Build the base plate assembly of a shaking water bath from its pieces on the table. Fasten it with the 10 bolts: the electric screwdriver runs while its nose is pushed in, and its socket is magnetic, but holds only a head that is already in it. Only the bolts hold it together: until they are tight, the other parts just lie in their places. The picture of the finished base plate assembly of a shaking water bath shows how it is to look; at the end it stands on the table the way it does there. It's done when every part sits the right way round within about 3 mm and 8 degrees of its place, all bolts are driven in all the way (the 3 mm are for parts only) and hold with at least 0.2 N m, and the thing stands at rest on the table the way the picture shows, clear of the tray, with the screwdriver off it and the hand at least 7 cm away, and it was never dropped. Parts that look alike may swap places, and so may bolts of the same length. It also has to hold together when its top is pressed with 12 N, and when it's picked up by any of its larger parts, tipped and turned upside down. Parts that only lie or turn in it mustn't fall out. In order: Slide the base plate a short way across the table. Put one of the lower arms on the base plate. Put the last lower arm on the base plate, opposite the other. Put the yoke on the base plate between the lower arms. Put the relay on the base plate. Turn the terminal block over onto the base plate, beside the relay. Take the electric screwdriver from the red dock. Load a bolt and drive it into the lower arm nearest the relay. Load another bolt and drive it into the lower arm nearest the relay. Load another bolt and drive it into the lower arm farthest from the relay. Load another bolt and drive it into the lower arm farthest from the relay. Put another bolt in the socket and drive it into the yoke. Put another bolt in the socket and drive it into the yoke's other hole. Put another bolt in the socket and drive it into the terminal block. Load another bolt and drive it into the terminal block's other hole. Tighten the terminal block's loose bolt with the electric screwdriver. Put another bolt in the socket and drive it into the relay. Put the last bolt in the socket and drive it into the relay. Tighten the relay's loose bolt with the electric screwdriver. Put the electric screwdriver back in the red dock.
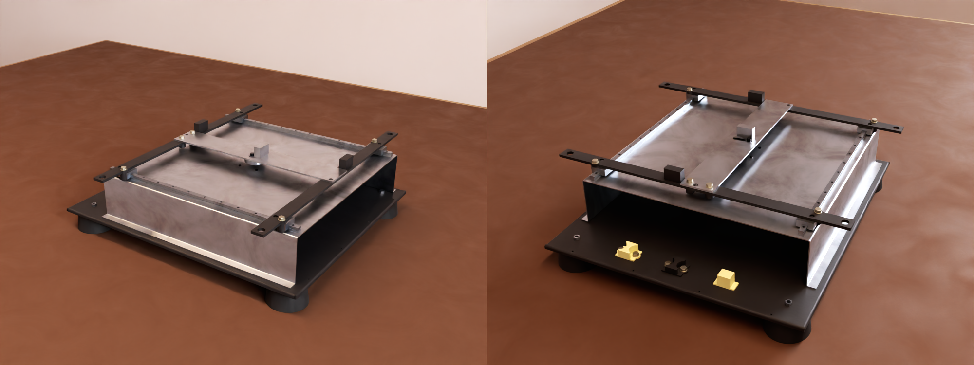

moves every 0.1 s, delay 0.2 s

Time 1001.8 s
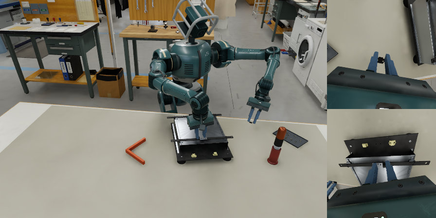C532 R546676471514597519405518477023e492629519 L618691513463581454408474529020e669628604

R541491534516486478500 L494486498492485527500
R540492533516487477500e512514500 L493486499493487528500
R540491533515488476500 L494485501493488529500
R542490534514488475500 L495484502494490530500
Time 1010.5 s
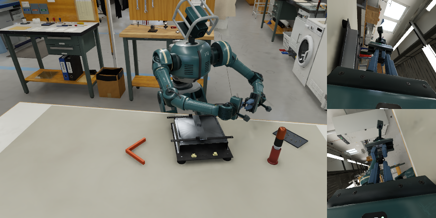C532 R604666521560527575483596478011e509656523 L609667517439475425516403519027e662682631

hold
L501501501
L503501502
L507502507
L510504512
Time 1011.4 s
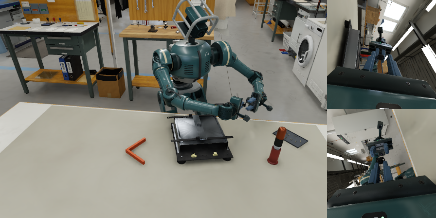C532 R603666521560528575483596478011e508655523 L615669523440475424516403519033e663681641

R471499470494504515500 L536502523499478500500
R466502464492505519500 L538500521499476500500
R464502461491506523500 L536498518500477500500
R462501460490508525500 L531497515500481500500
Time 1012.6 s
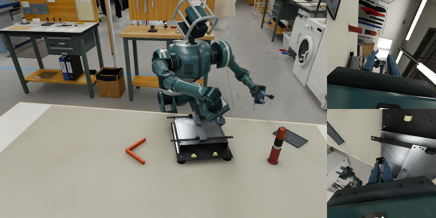C532 R562669478525592531410534472011e503627520 L641669539484475405505403525033e648689667

R474534473485513515500
R482539481488510512500
R489539488491507508500
R495534494494505505500
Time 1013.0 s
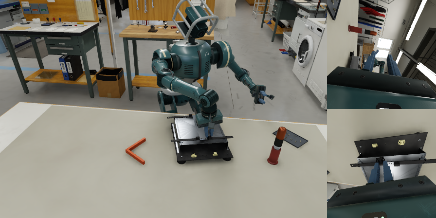C532 R549680465505600508401506486011e499629520 L641669539484475405505403525033e648689667

R498523497
R500514499499501501500
R501506500
hold
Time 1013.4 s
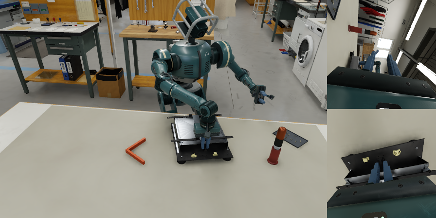C532 R547692462499600501400499492011e499633519 L641669539484475405505403525033e648689667

hold
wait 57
R500501500
R500504501499500500500
R500507501
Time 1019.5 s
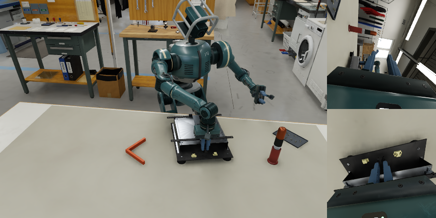C532 R547693462499600501400499492011e499633519 L641669539484475405505403525033e648689667

R500511500
R500513499
R500511500
R500507500499500500500
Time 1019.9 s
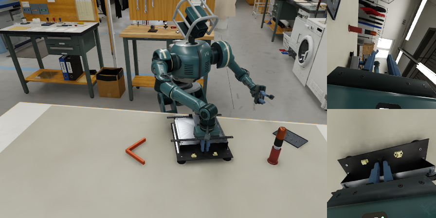C532 R547697462499600500400499493011e498635519 L641669539484475405505403525033e648689667

R500504500
hold
R500501500
hold
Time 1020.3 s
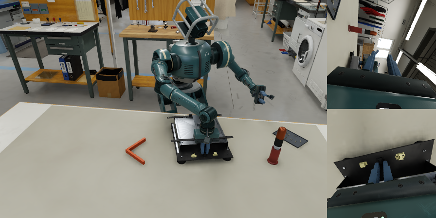C532 R547700462499600499400498492011e498636519 L641669539484475405505403525033e648689667

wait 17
R499500500e500496500
R498500501
hold
R499501500
hold
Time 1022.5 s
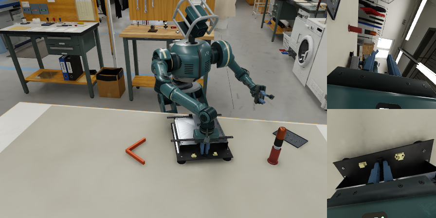C532 R547700463498600499400498492011e497635519 L641669539484475405505403525033e648689667

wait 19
R500500500
hold
R500500499
hold
hold
hold
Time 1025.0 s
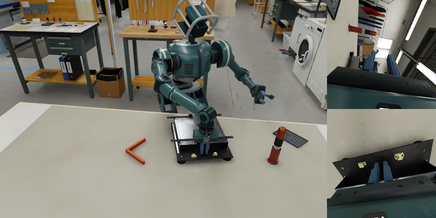C532 R546700462498600499400498493011e497635519 L641669539484475405505403525033e648689667

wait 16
R500500500500500500515
R500500500500500500508
hold
hold
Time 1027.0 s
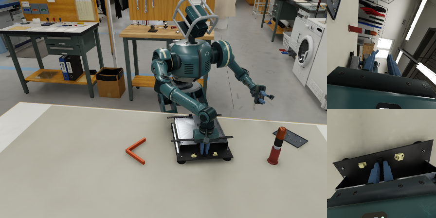C532 R547700462499600499400498493021e498635519 L641669539484475405505403525033e648689667

hold
R500498500
R500494500
R500486499
R500478499
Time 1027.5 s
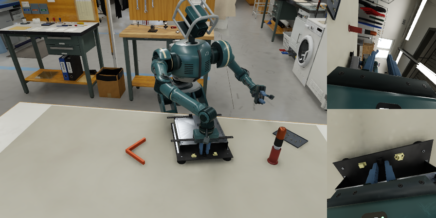C532 R547699462498600499400498492019e497634519 L641669539484475405505403525033e648689667

R500477500
R500482501
R500491501
hold
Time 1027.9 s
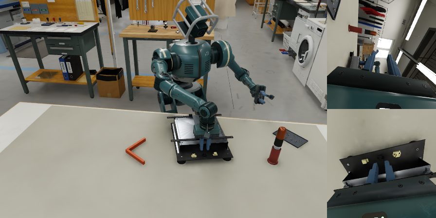C532 R547691462499600499400499492019e497630519 L641669539484475405505403525033e648689667

R500500500
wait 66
R500498500
R500495500
R500488500
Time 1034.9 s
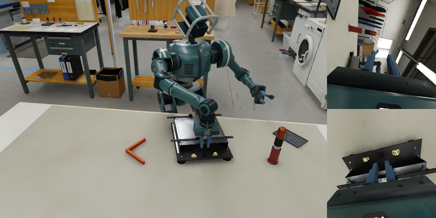C532 R547689462499600499400498493019e497630519 L641669539484475405505403525033e648689667

R500479500
R500472500
R500469500
R500471500
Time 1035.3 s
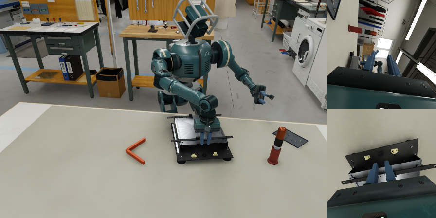C532 R547682462499600499400499493019e497626520 L641669539484475405505403525033e648689667

R500474499
R500481500
R500488500
R499494500
